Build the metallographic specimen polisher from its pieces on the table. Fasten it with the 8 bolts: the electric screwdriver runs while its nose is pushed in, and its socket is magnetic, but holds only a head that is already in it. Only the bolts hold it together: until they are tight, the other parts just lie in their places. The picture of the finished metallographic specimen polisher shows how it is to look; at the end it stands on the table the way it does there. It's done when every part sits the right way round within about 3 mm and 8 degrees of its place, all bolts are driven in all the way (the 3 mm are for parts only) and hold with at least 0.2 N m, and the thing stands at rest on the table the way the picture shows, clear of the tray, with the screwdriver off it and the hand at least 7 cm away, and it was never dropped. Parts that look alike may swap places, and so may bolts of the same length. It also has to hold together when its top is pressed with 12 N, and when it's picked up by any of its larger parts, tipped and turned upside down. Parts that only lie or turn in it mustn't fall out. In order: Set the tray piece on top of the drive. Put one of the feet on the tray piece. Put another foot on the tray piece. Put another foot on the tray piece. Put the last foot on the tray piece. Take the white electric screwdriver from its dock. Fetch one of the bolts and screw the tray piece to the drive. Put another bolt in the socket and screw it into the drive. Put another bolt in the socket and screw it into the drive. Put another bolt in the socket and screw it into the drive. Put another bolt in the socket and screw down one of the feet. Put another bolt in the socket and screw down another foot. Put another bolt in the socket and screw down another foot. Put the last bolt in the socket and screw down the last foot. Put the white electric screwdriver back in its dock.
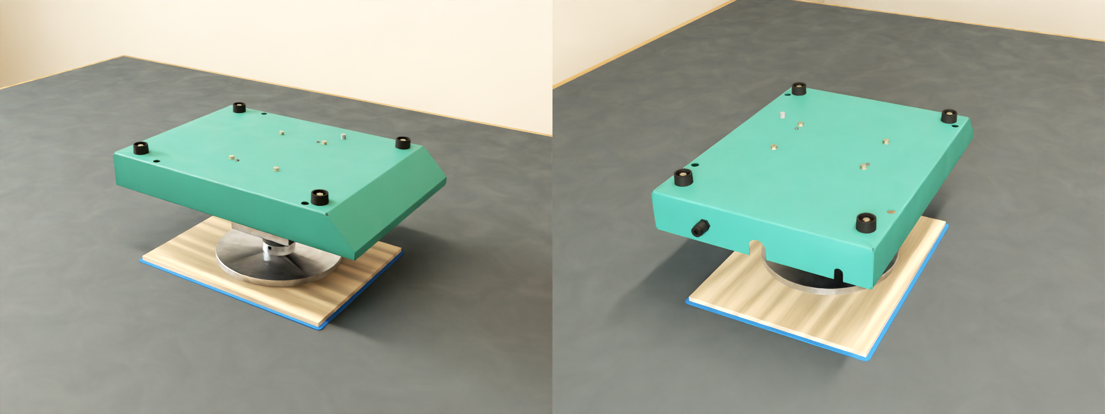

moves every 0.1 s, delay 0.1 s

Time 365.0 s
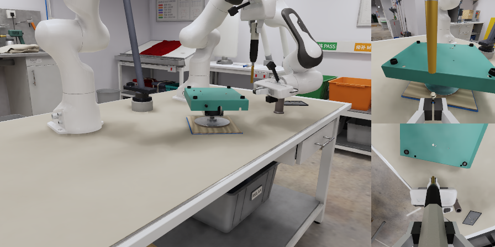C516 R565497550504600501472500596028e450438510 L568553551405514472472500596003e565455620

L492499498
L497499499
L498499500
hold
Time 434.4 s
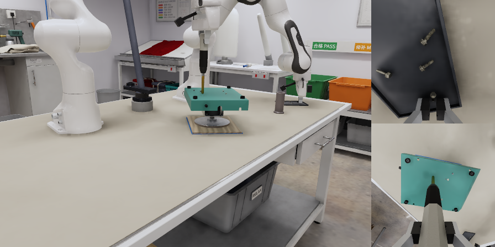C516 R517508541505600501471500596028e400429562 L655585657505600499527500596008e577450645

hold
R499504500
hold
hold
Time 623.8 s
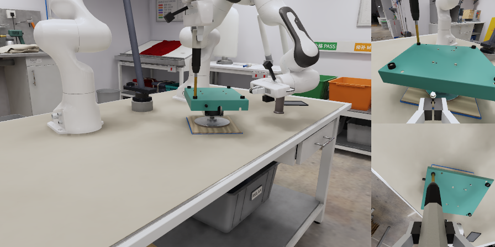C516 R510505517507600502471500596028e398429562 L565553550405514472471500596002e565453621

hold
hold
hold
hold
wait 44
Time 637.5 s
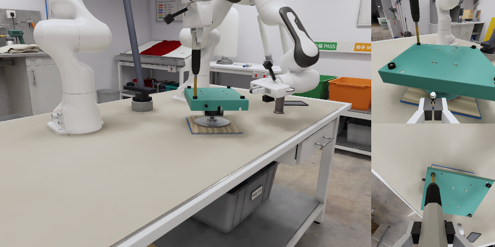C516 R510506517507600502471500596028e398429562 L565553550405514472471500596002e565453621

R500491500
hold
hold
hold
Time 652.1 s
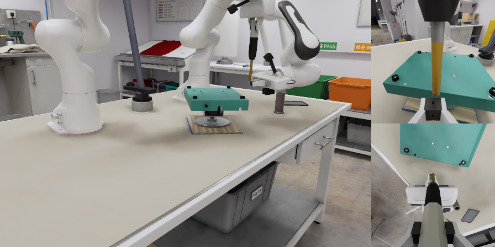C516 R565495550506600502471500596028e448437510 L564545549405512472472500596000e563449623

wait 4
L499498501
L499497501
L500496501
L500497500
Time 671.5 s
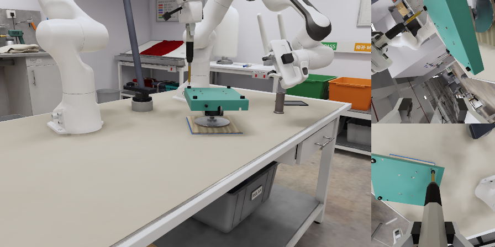C516 R505500572509600503471500596028e381435566 L578528553405513471527581448055e567445635

L499496500483501497500
L499496499483501497500e499500499
L499496499482501497500
L499496500482502497500
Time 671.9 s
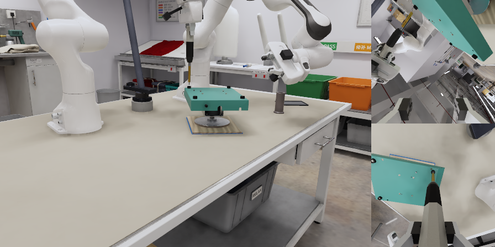C516 R505500572509600503471500596028e381435566 L578526553405509469529563428055e567444636

L499496500482502498500
L499496499482501498500
L500496499482501497500
L500494500482501497500
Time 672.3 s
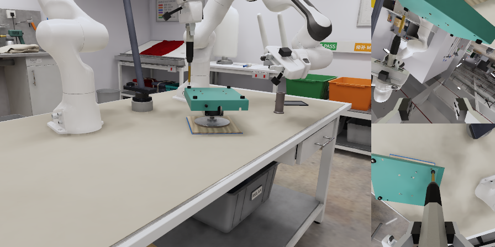C516 R505500572509600503471500596028e381435566 L577524553405505469530540413055e568445637

L499495500482502497500
L498495500483501497500
L499495500483501497500
L500496500486501498500
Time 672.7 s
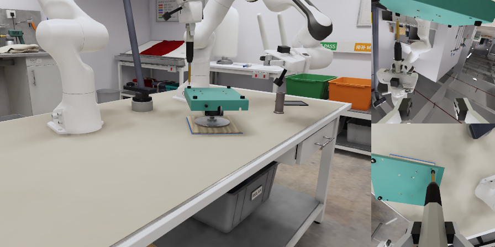C516 R505500572509600503471500596028e381435566 L577522553405502470530514406055e569445637

L500498500491501499500
L500499500496500500500
L500499500498500500500
hold
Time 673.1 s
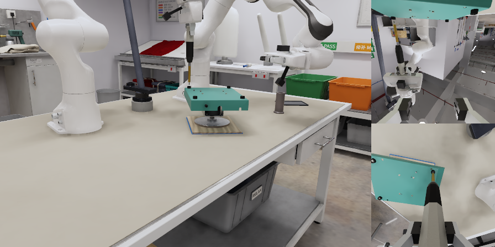C516 R505500572509600503471500596028e381435566 L577521553404500471529502404055e569446638

L500500500499500500500
hold
hold
hold
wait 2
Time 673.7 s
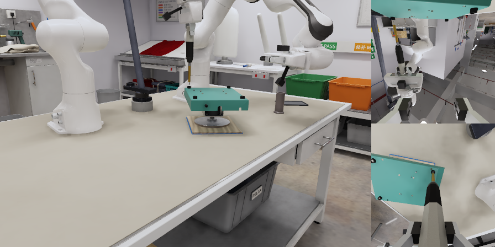C516 R505500572509600503471500596028e381435566 L577521553404499471529500404055e570446638

hold
hold
hold
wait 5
R500501499
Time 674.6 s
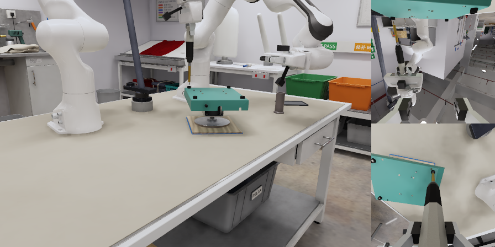C516 R505500572509600503471500596028e381435566 L577521553404499471529500404055e570446638

R500505499
R500507500
R500505500
hold
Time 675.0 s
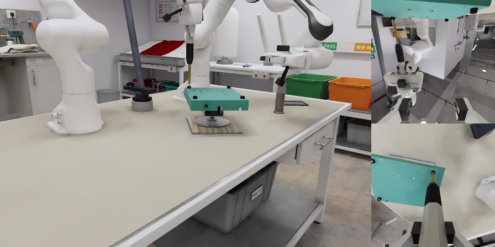C516 R505502571509600503471500596028e381435566 L577521553404499471529500404055e570446638

hold
hold
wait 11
R500501500
R500502500
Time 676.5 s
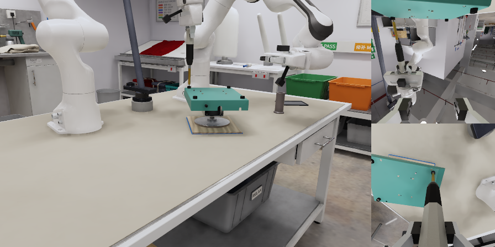C516 R505503571509600503471500596028e381435566 L577521553404499471529500404055e570446638

R500502500
R500501501
hold
R500500501
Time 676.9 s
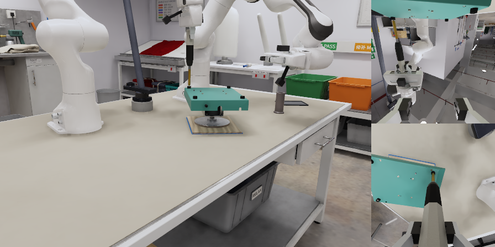C516 R505504571509600503471500596028e382435566 L577521553404499471529500404055e570446638

hold
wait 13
R500500500
hold
hold
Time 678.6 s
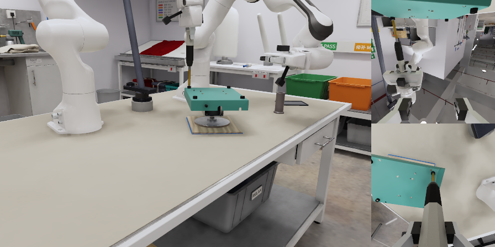C516 R505504572509600503471500596028e382435566 L577521553404499471529500404055e570446638

R500500500
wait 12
R499500500
hold
hold
hold
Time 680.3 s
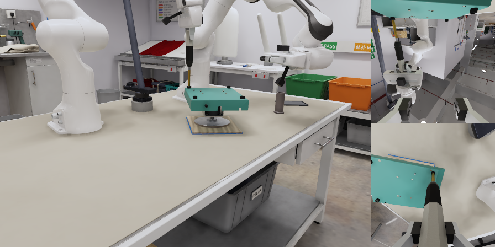C516 R505504572509600503471500596028e381435566 L577521553404499471529500404055e570446638

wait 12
R500500500
R500501500
R500502500
R499502501
hold
R499503500
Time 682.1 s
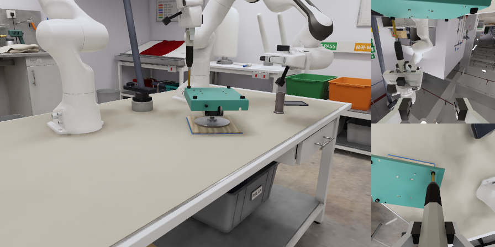C516 R505505572509600502472500596028e381435566 L577521553404499471529500404055e570446638

hold
R500502500
hold
R500502500
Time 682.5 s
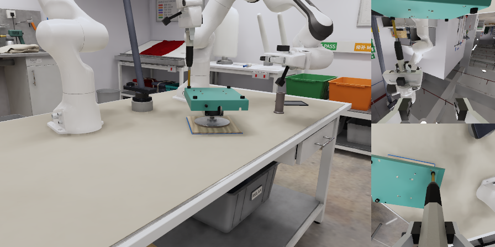C516 R505505572509600502471500596028e381435566 L577521553404499471529500404055e570446638

hold
R500502500500501500500
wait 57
R499503499
hold
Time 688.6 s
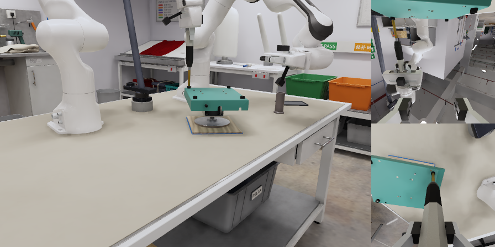C516 R505505572509600502472500596028e382435566 L577521553404499471529500404055e570446638

R499504499
hold
R499505500
R499505500
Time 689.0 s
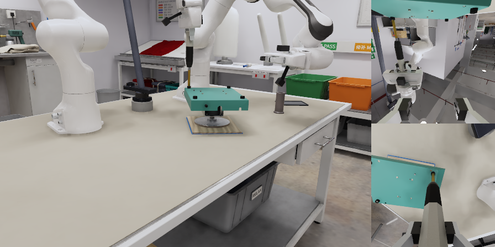C516 R505505572509600503472500596028e381435566 L577521553404499471529500404055e570446638

hold
R500504499
R500504500
hold
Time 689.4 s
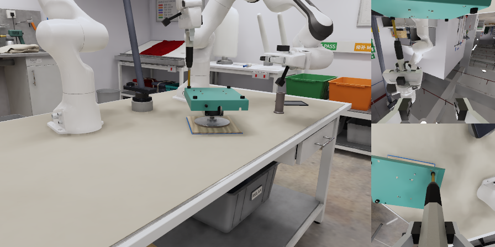C516 R504505572509600503472500596028e381435566 L577521553404499471529500404055e570446638

hold
R499504500
hold
R499504499
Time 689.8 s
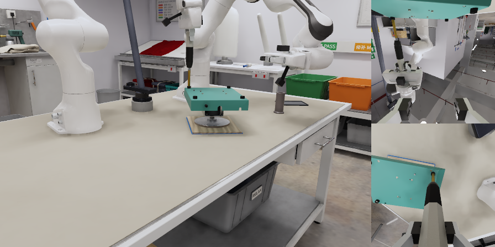C516 R505506572509600502472500596028e381435566 L577521553404499471529500404055e570446638

hold
hold
hold
R499505500
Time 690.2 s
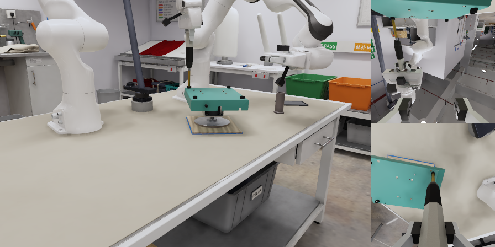C516 R504506572509600503472500596028e381435566 L577521553404499471529500404055e570446638

hold
hold
R500504499
hold
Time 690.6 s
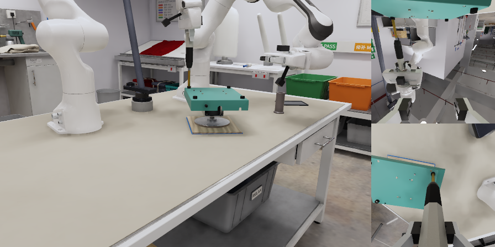C516 R504506572509600502472500596028e381435566 L577521553404499471529500404055e570446638

hold
hold
hold
hold
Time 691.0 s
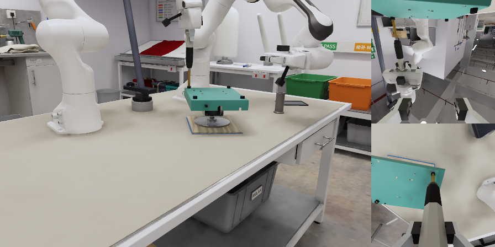C516 R505506572509600503472500596028e382435566 L577521553404499471529500404055e570446638

hold
R500504499
hold
hold
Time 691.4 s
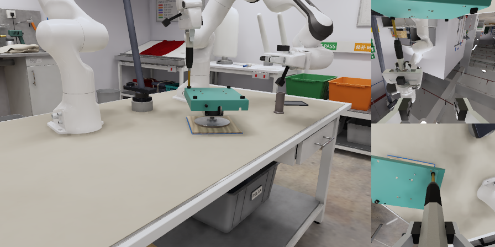C516 R505506572509600503472500596028e382435566 L577521553404499471529500404055e570446638

R499504500
hold
hold
hold
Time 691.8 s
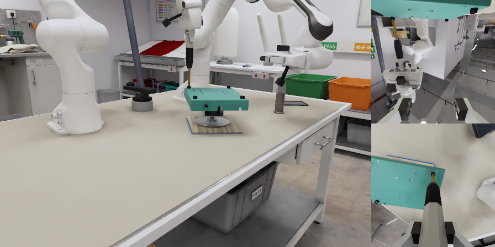C516 R505506572509600502472500596028e382435566 L577521553404499471529500404055e570446638

hold
R500504500
hold
R499504499
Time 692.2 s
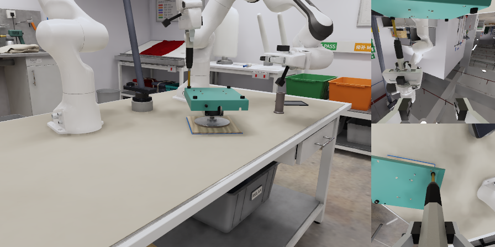C516 R505506572509600502472500596028e382435566 L577521553404499471529500404055e570446638

R499504499
hold
R500505499
hold
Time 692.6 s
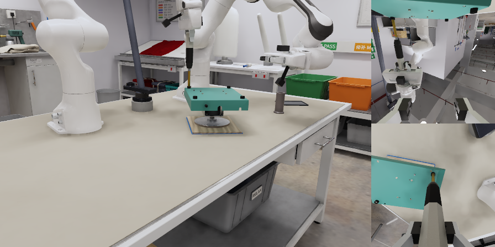C516 R505506572509600502472500596028e382435566 L577521553404499471529500404055e570446638

hold
hold
hold
hold
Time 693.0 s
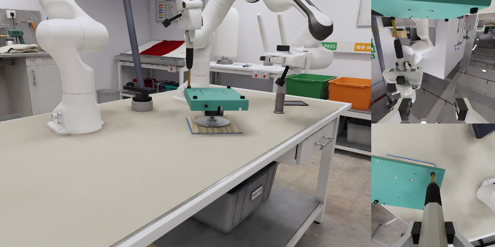C516 R505507572509600503472500596028e382434566 L577521553404499471529500404055e570446638

R499504500
R499505500
hold
hold
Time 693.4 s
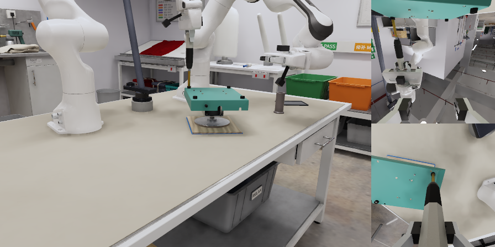C516 R505507572509600502472500596028e382435566 L577521553404499471529500404055e570446638

hold
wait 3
R499506499
hold
hold
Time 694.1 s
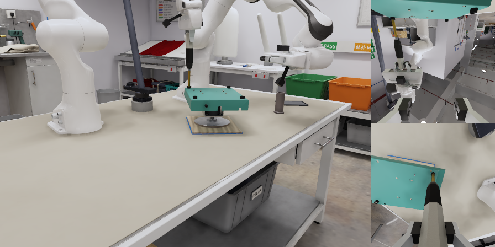C516 R505507572509600503472500596028e382435566 L577521553404499471529500404055e570446638

hold
hold
hold
hold
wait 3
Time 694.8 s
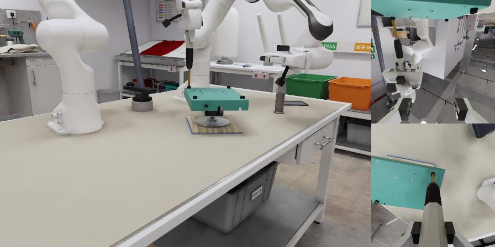C516 R505507572509600503472500596028e382435566 L577521553404499471529500404055e570446638

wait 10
R500503500
R500499500
R501495500
R501494500
R501493500
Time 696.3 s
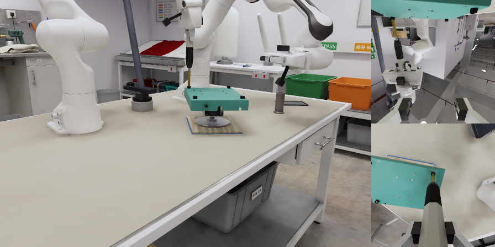C516 R505506572509600502472500596028e382434566 L577521553404499471529500404055e570446638

R501492500
R500495500
hold
hold
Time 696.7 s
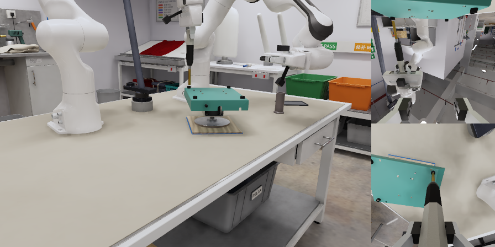C516 R505503572509600502472500596028e382434566 L577521553404499471529500404055e570446638

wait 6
R500495500
R500489500e498502503
R501481499
R502474498
